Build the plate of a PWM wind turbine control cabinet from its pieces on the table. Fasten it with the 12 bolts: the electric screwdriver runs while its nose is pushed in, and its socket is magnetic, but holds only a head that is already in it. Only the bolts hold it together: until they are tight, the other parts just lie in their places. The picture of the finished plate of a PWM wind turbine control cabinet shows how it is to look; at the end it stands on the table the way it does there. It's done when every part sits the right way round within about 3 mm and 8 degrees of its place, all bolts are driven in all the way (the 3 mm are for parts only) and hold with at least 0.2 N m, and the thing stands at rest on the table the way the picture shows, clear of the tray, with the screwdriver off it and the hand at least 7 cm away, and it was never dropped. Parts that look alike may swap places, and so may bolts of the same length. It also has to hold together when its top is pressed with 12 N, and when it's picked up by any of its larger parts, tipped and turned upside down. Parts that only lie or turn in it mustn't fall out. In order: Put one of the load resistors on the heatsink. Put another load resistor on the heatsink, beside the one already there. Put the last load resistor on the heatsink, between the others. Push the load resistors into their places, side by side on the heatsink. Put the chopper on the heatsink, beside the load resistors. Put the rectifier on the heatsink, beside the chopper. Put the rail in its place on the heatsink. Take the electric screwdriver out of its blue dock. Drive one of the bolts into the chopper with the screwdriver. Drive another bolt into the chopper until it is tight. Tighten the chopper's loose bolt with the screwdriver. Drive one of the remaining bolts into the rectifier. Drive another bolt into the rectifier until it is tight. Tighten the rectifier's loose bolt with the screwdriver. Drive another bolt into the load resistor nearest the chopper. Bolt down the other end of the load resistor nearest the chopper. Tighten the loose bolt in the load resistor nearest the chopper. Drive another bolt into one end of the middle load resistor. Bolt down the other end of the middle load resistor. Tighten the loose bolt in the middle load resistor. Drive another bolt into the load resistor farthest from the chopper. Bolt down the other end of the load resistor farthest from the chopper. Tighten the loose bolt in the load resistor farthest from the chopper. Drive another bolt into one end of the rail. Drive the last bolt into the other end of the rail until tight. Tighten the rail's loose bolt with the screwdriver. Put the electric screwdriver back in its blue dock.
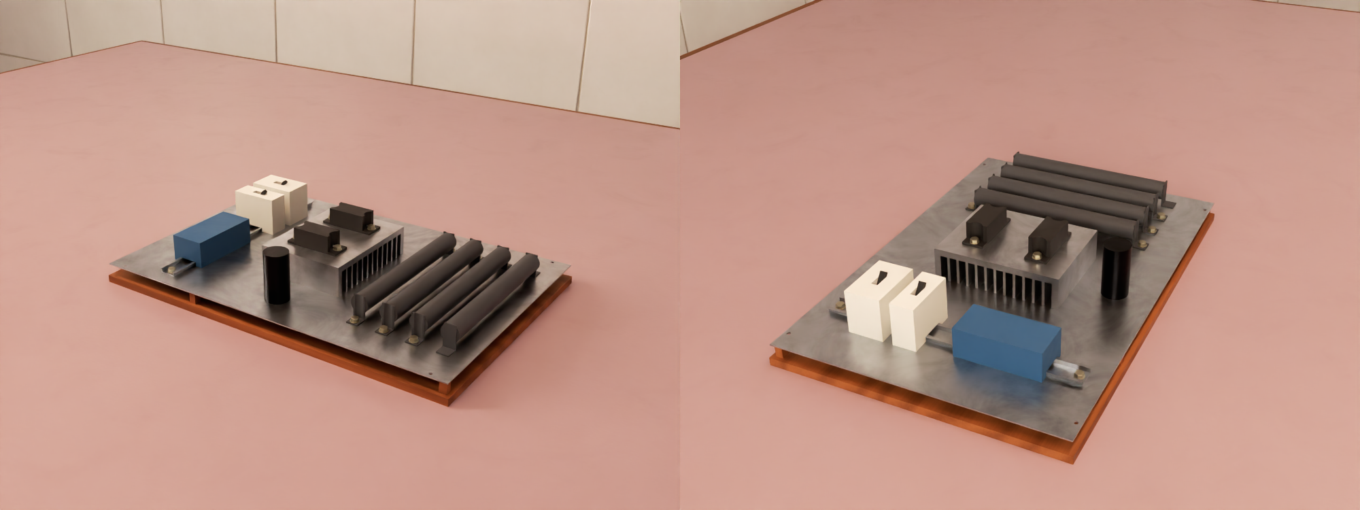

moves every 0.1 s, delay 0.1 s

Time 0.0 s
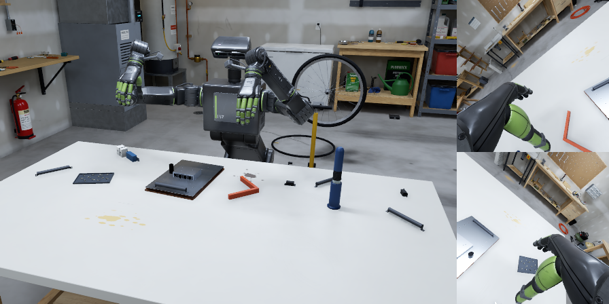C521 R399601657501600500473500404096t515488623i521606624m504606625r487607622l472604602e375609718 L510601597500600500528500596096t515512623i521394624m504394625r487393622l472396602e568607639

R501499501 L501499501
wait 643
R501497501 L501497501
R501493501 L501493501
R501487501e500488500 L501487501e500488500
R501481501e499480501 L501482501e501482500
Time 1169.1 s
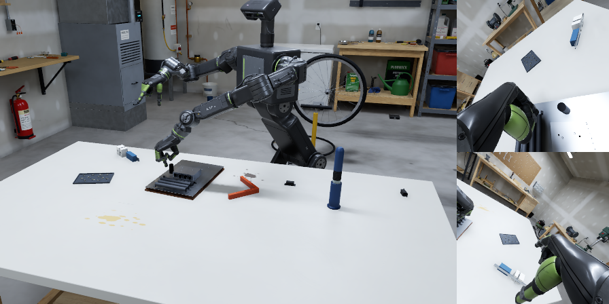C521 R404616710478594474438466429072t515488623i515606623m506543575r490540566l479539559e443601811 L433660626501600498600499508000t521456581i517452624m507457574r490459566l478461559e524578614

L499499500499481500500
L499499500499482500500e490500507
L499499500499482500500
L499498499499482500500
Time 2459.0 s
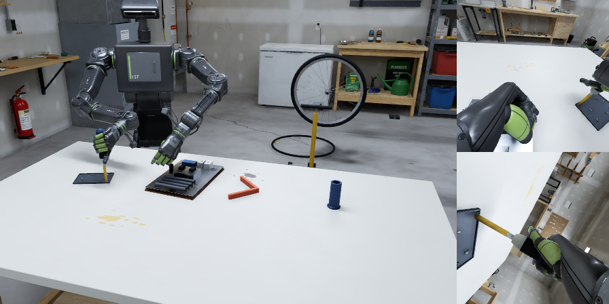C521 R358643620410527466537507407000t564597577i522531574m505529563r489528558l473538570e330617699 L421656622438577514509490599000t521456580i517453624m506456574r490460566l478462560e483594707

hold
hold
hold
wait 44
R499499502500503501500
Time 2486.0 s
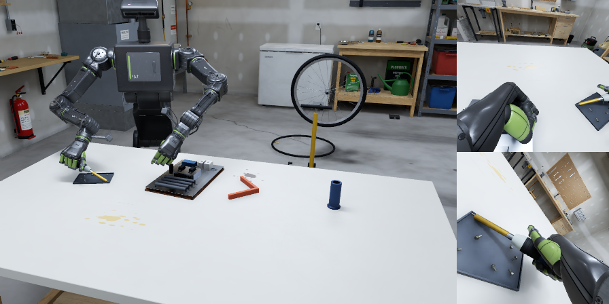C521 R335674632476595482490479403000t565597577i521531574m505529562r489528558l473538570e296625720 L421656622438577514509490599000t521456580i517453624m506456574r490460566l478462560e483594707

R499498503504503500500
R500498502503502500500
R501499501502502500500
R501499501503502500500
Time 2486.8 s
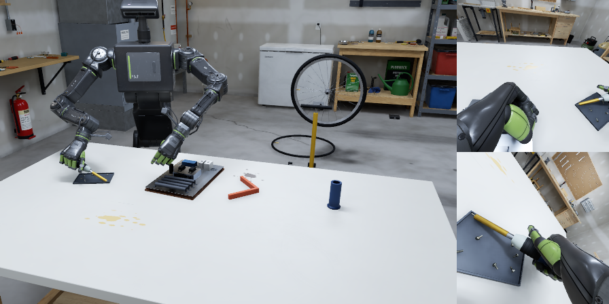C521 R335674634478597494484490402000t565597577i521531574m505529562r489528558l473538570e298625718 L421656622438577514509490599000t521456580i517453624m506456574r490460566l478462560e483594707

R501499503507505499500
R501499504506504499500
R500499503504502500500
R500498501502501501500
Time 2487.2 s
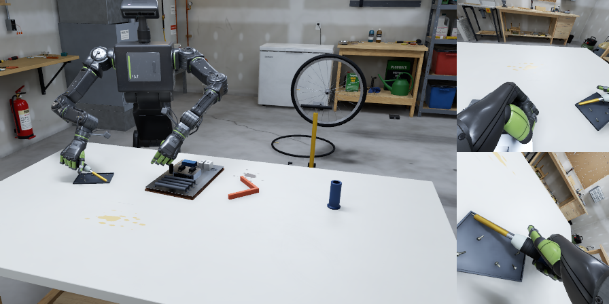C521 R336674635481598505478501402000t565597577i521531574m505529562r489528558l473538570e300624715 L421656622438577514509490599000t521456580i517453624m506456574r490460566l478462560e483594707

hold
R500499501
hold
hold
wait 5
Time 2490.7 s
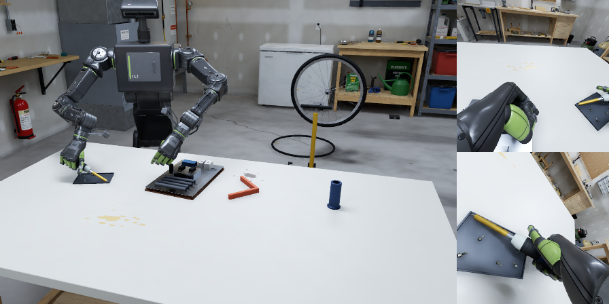C521 R336674636484598514474509404000t565597577i521531574m505528562r489528558l473538570e302624714 L421656622438577514509490599000t521456580i517453624m506456574r490460566l478462560e483594707

R501498503507504499500
R501498503506503499500
R500497503504503500500
R499497503503503500500
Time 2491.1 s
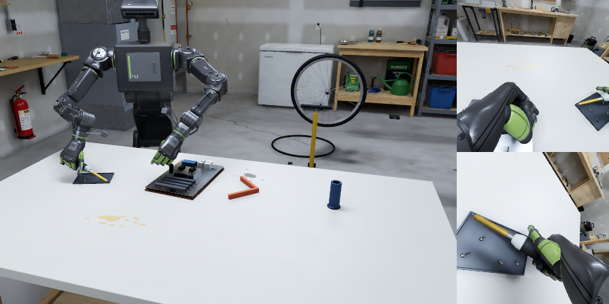C521 R337674638487596524470519406000t565597577i521531574m505529562r489528558l473538570e304623711 L421656622438577514509490599000t521456580i517453624m506456574r490460566l478462560e483594707

R500497503503502500500
R501498502503501500500
R501499501502501500500
R501499500503502500500
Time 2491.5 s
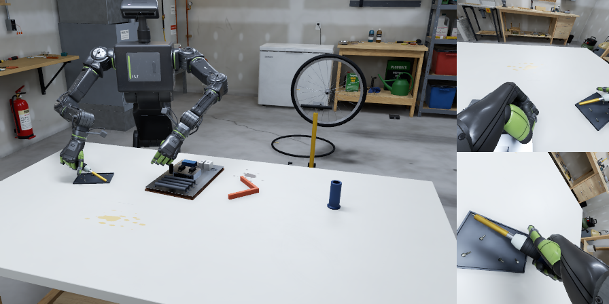C521 R337673638489595528468523408000t565597577i521531574m505529562r489528558l473538570e305622710 L421656622438577514509490599000t521456580i517453624m506456574r490460566l478462560e483594707

R501499501504502499500
R501499502506503499500
R501498503507504499500
R502498503507504499500
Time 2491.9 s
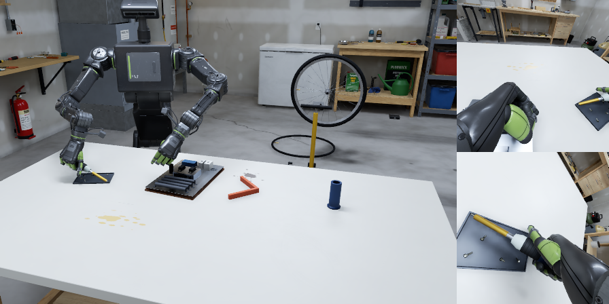C521 R337673639492593535466531411000t565597577i521531573m505528562r489528558l473538570e307621709 L421656622438577514509490599000t521456580i517453624m506456574r490460566l478462560e483594707

R501497503507505499500
R501497503506504499500
hold
hold
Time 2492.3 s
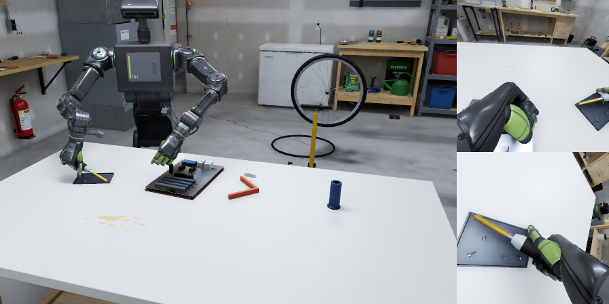C521 R338672640497590544462540416000t565597577i521531574m505529562r489528558l473538570e310620706 L421656622438577514509490599000t521456580i517453624m506456574r490460566l478462560e483594707

hold
hold
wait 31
R499497502
R499495503
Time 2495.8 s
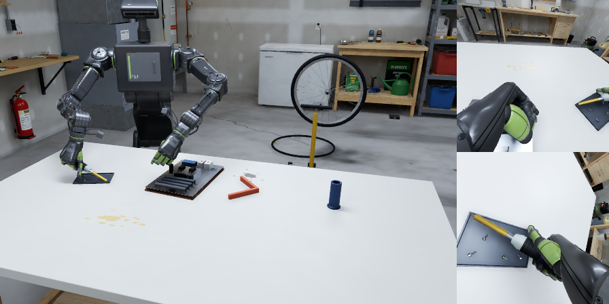C521 R338672640497590544462540416000t565597577i521531574m505529562r489528558l473538570e311620706 L421656622438577514509490599000t521456580i517453624m506456574r490460566l478462560e483594707

R498494503
R497494502500500500500e496496498
R495492502
R494490503
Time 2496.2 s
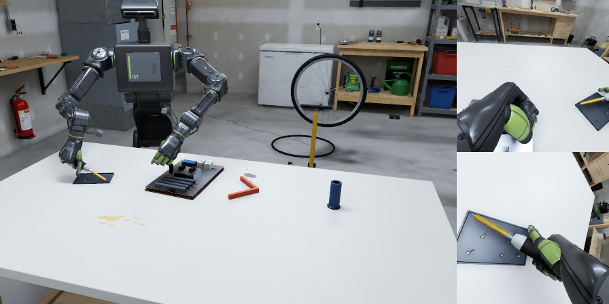C521 R337671641496590544462540417000t565597577i521531574m505529562r489528558l473538570e309619706 L421656622438577514509490599000t521456580i517453624m506456574r490460566l478462560e483594707

R495493503
hold
R500498501
hold
hold
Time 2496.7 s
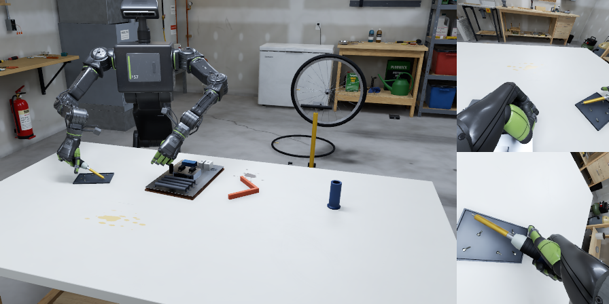C521 R335669642496590544462540417000t565597577i521531574m505529562r489528558l473538570e307619707 L421656622438577514509490599000t521456580i517453624m506456574r490460566l478462560e483594707

hold
hold
hold
hold
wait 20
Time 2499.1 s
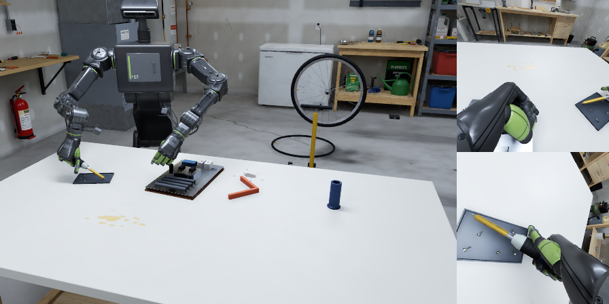C521 R335669642496590544462540417000t565597577i521531574m505529562r489528558l473538570e307619706 L421656622438577514509490599000t521456580i517453624m506456574r490460566l478462560e483594707

hold
hold
hold
hold
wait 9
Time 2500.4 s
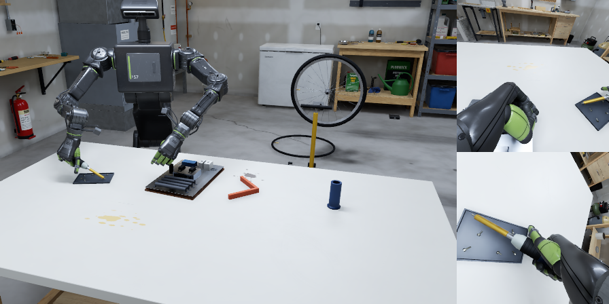C521 R335669642496590544462540417000t565597577i521531574m505529562r489528558l473538570e307619706 L421656622438577514509490599000t521456580i517453624m506456574r490460566l478462560e483594707

hold
hold
hold
hold
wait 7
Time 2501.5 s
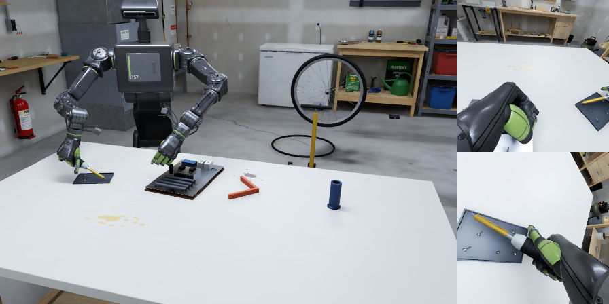C521 R335669642496590544462540417000t565597577i521531574m505529562r489528558l473538570e307619706 L421656622438577514509490599000t521456580i517453624m506456574r490460566l478462560e483594707

hold
hold
hold
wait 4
R500495500499499500500
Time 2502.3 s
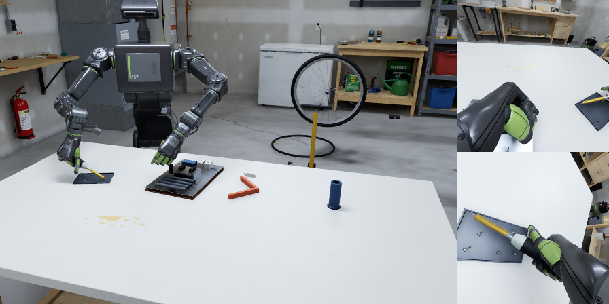C521 R335669642496590544462540417000t565597577i521531574m505529562r489528558l473538570e307619706 L421656622438577514509490599000t521456580i517453624m506456574r490460566l478462560e483594707

R499487496498497502500
R498480492497494505500
R497477489496491508500
R497478487495488509500
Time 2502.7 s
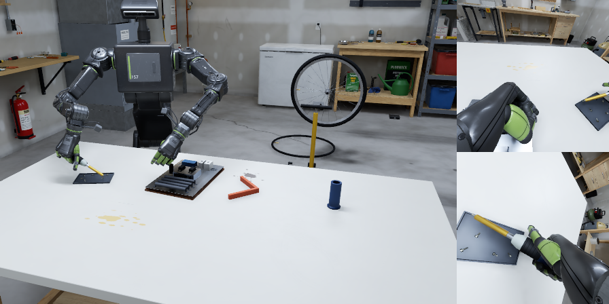C521 R334664639489590541465535413000t565597577i521531574m505529562r489528558l473538570e307617705 L421656622438577514509490599000t521456580i517453624m506456574r490460566l478462560e483594707

R497478484494487510500
R497480483495487511500
R499481483494487511500
R501482484494486511500
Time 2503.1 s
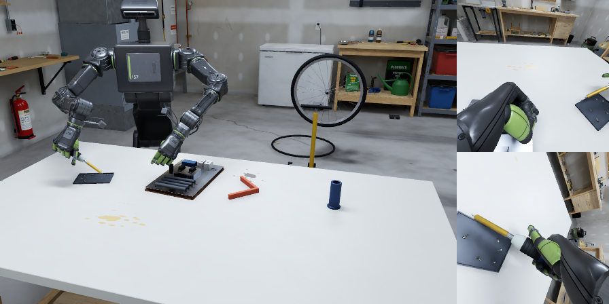C521 R332655631467589530478524405000t565597577i521531574m505529562r489528558l473538570e308612702 L421656622438577514509490599000t521456580i517453624m506456574r490460566l478462560e483594707

R503482485494486511500
R504482485494486511500
R505482486494486511500
R505482487494487511500
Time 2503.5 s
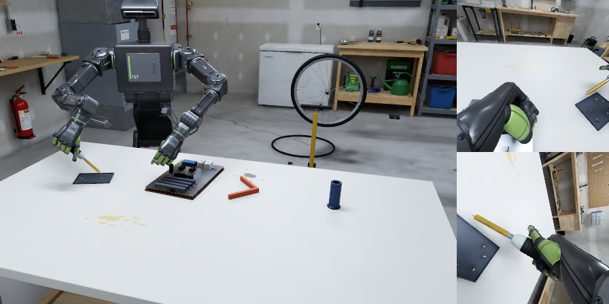C521 R332648623448584514496514401000t565597577i521531574m505529562r489528558l473538570e309608699 L421656622438577514509490599000t521456580i517453624m506456574r490460566l478462560e483594707

R506483488494487511500
R507483489495486511500
R508484490495486511500
R509483490494486510500e500491497
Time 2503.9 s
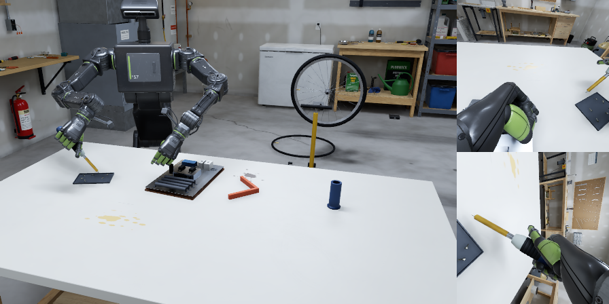C521 R334641617433574495514507401000t565597577i521531574m505529562r489528558l473538570e310605697 L421656622438577514509490599000t521456580i517453624m506456574r490460566l478462560e483594707

R510484491494487510500
R510484492495487510500
R512485493495486511500
R512484494494486511500
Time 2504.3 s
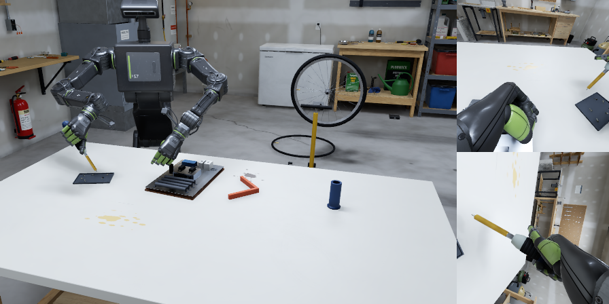C521 R339635611425561475533503406000t565597577i521531574m505529562r489528558l473538570e310602697 L421656622438577514509490599000t521456580i517453624m506456574r490460566l478462560e483594707

R512486495495486511500
R512486495495486510500
R513486496495487510500
R513488498495487510500
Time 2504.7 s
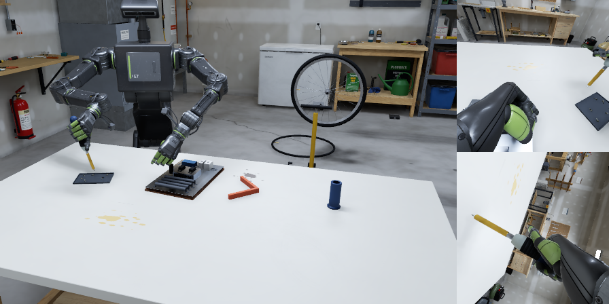C521 R344628608423545454552502415000t565597577i521531574m505529562r489528558l473538570e309601696 L421656622438577514509490599000t521456580i517453624m506456574r490460566l478462560e483594707

R513489498495487510500
R511491499495489509500
R508492500496491507500
R505493501498493505500
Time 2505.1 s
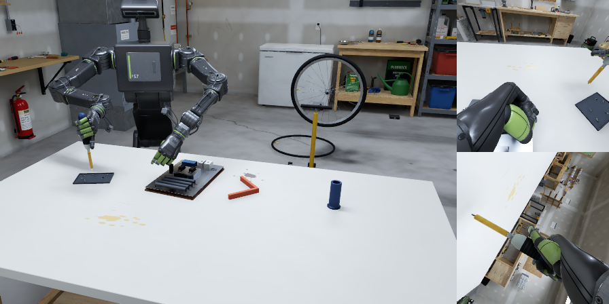C521 R349624606427529438566505425000t565597577i521531574m505529562r489528558l473538570e307599696 L421656622438577514509490599000t521456580i517453624m506456574r490460566l478462560e483594707

hold
R501498501
hold
hold
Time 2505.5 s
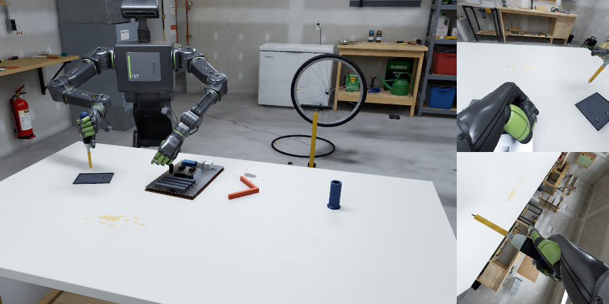C521 R350623605429526435569507428000t565597577i521531574m505529562r489528558l473538570e306599697 L421656622438577514509490599000t521456580i517453624m506456574r490460566l478462560e483594707

hold
hold
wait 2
B501504505
B504514517
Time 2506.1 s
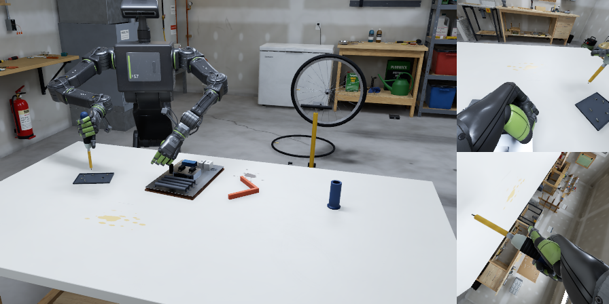C521 R350623605429526435569507428000t565597577i521531574m505529562r489528558l473538570e306599697 L421656622438577514509490599000t521456580i517453624m506456574r490460566l478462560e483594707

B508528533
B511541547
B513550557
B514555563
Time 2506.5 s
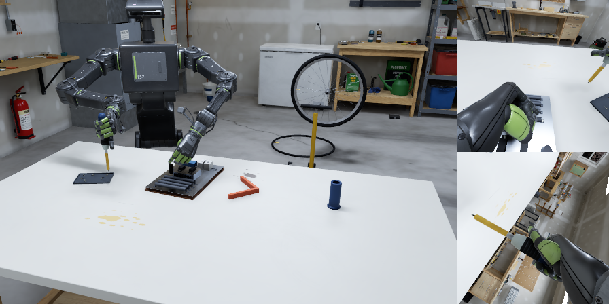C521 R376623600435527429575506434000t565597577i521531574m505529562r489528558l473538570e326599687 L445655623437578508500490599000t521456580i517453624m506456574r490460566l478462560e500594713

B514555564
B512551559
B510543550
R495497502 B508531536
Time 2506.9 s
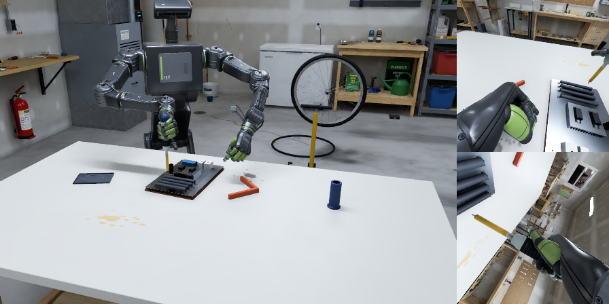C521 R436623598449526418586507449000t565597577i521531574m505529562r489528558l473538570e367599674 L499656633436577496481489598000t521456580i517453624m506456574r490460566l478462560e535594732

B505518521
hold
hold
hold
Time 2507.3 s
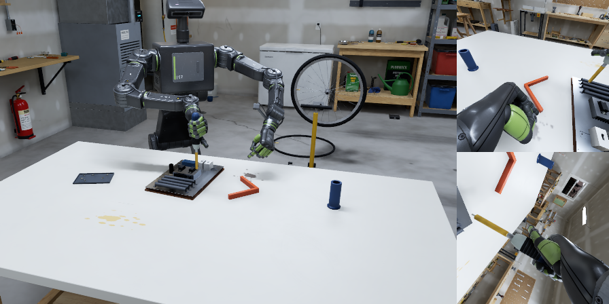C521 R458623600455526414589507456000t565597577i521531574m505529562r489528558l473538570e384599671 L519656640436577491474490596000t521456580i517453624m506456574r490460566l478462560e547593740

hold
hold
hold
hold
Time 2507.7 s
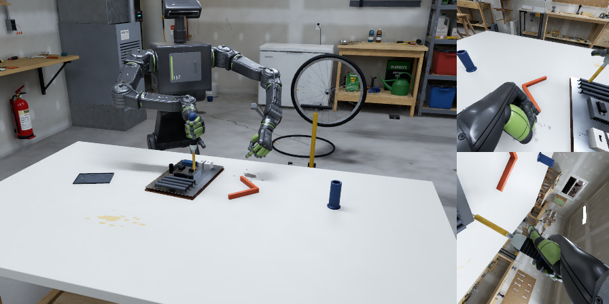C521 R456623600455526414589507455000t565597577i521531574m505529562r489528558l473538570e384599671 L517656639437577492474490596000t521456580i517453624m506456574r490460566l478462560e546594740

hold
hold
hold
hold
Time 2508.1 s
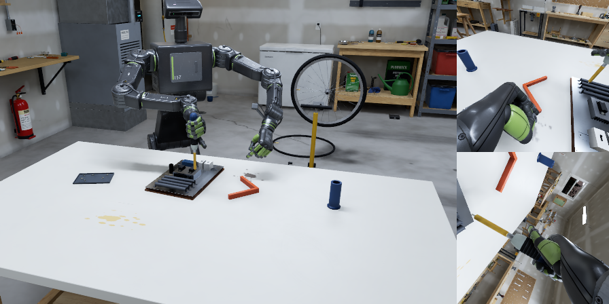C521 R456623600455526414589507456000t565597577i521531574m505529562r489528558l473538570e384599671 L518656639437577492475490596000t521456580i517453624m506456574r490460566l478462560e547594740

hold
hold
hold
hold
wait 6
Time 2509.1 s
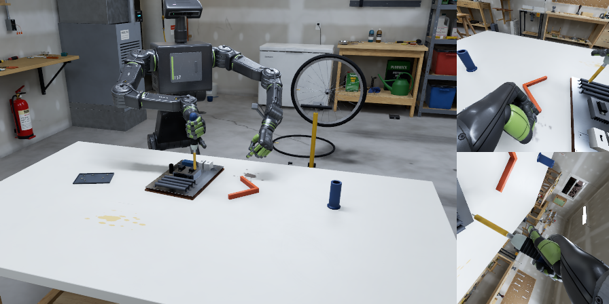C521 R456623600455526414589507456000t565597577i521531574m505529562r489528558l473538570e384599671 L518656639437577492475490596000t521456580i517453624m506456574r490460566l478462560e547594740

hold
hold
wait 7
R500499502
R501502502
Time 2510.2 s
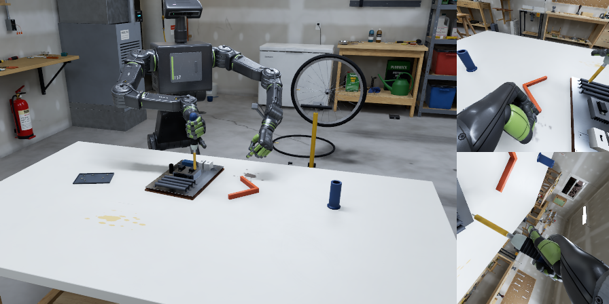C521 R456623600455526414589507456000t565597577i521531574m505529562r489528558l473538570e384599671 L518656639437577492475490596000t521456580i517453624m506456574r490460566l478462560e547594740

R502511502
R502519502
R501520502
R500515502
